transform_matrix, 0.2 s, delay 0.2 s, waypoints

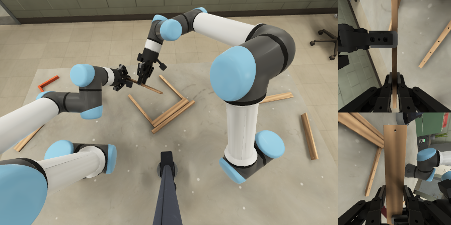R 413 104 203, -67 39 -64, -55 32 77, 37. L 428 184 203, 55 -32 -77, -67 39 -64, 7. Camera -97 -3 844, 45 -2 -89, -5 -100 0
right matrix: -0.505 -0.549 -0.666 0.413 -0.863 0.324 0.388 0.104 0.003 0.770 -0.638 0.203; gripper: 0.037
left matrix: -0.500 -0.668 0.551 0.428 -0.866 0.385 -0.319 0.184 0.001 -0.637 -0.771 0.203; gripper: 0.007

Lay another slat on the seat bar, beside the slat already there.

right matrix: -0.505 -0.549 -0.666 0.413 -0.863 0.325 0.387 0.105 0.003 0.770 -0.638 0.203; gripper: 0.027
left matrix: -0.500 -0.669 0.550 0.428 -0.866 0.383 -0.321 0.185 0.004 -0.637 -0.771 0.203; gripper: 0.030
